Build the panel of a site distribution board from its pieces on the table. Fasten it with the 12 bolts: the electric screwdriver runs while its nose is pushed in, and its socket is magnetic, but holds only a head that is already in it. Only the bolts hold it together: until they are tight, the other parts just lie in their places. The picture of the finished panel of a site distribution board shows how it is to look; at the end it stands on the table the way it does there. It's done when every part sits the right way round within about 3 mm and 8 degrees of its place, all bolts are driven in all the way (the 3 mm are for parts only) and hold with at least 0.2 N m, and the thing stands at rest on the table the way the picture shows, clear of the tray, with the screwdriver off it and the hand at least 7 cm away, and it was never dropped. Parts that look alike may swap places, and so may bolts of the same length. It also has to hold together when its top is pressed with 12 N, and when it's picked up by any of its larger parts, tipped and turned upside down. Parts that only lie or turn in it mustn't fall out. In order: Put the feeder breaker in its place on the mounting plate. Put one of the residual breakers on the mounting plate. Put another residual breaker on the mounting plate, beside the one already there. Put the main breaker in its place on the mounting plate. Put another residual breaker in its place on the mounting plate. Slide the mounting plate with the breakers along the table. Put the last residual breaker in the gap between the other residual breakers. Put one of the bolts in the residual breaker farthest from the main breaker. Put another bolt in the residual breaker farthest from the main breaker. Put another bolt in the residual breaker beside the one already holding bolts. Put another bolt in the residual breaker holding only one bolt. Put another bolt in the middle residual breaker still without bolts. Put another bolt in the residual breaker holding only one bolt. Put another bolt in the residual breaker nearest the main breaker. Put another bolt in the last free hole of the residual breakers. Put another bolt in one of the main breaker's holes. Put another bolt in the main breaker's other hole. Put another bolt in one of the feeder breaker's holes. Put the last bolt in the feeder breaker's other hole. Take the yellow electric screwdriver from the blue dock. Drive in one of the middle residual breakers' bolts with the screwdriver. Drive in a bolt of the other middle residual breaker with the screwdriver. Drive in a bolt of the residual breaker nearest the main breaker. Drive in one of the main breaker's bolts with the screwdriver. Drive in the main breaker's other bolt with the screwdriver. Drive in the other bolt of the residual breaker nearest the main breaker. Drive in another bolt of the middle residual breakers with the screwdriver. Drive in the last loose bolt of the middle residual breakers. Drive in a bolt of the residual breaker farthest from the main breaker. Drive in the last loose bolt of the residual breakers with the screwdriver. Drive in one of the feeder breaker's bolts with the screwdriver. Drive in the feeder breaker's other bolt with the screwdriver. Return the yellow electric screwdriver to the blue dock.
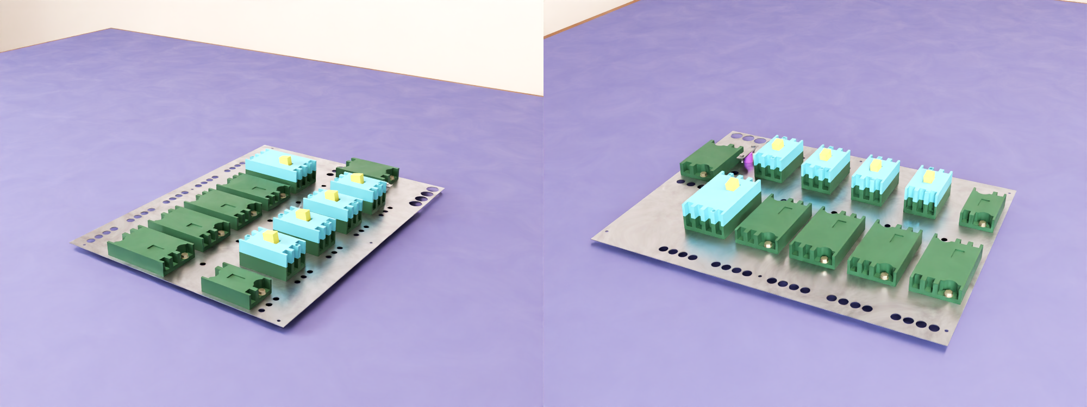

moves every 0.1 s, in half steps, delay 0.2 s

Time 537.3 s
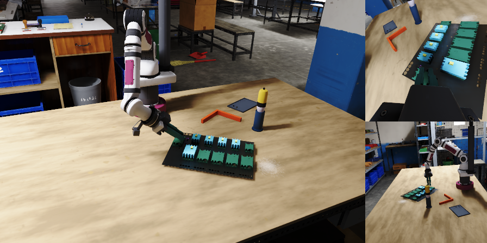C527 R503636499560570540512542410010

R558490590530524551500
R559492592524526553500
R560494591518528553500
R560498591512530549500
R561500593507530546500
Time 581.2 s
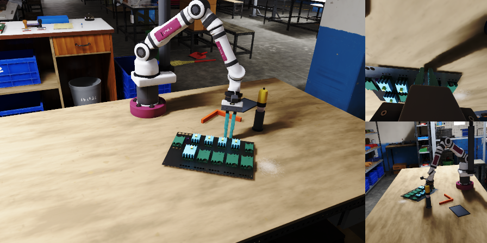C527 R544647508490592462598502478010

R500500500488500502500
R499500498494500502500
hold
hold
hold
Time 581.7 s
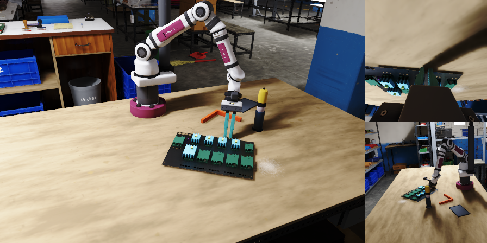C527 R544648508488587451598501478010

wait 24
R500500500500500500490
hold
hold
hold
hold
hold
hold
hold
hold
hold
hold
hold
R500498500
R500492500
R503480497503504495500
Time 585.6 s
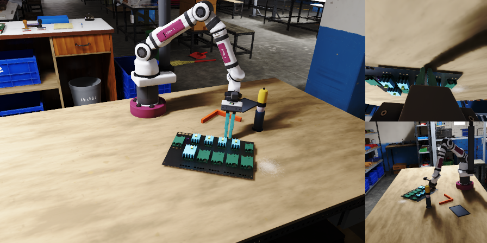C527 R544648508488587452598501478006

R508466491508510487500
R513454481517518475500
R518444473526528464500
R525444466534536457500
R528452465540538455500
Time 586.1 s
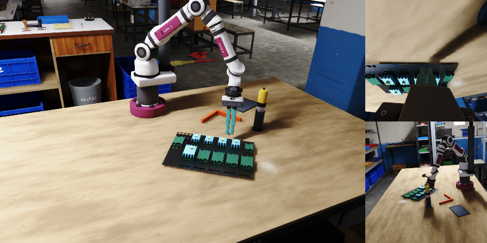C527 R546639505496592461594490468006

R528464465542540456500
R528476465544540456500
R528486465547540459500
R526492466549538462500
R527500468553538463500
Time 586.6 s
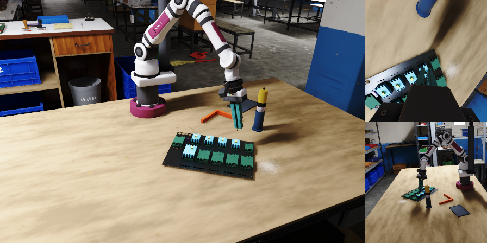C527 R554629496527596494568477430006

R527510468556538464500
R525522468557534468500
R525534468558532472500
R521542474551526476500
R517544482539518483500
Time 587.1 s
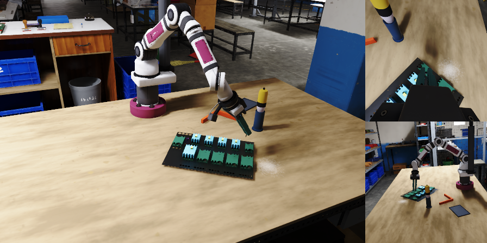C527 R561631487557578525536504407006

R510534492524512490500
R504524499511506496500
R503514501
hold
hold
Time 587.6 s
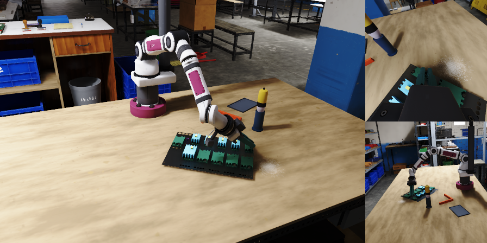C527 R564639483569564535526524406006

hold
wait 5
R500502500
R500508500
R500514500
R500514500
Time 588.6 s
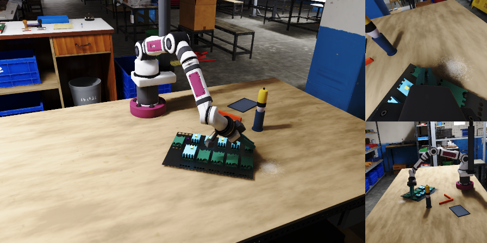C527 R564639483568564536526524407006

R498512501
R497508499
R499504498
R500504500
hold
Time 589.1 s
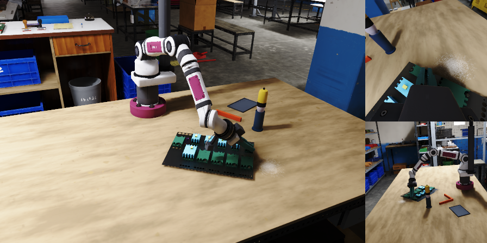C527 R564642483569563536526524407006

hold
hold
hold
hold
R500498500
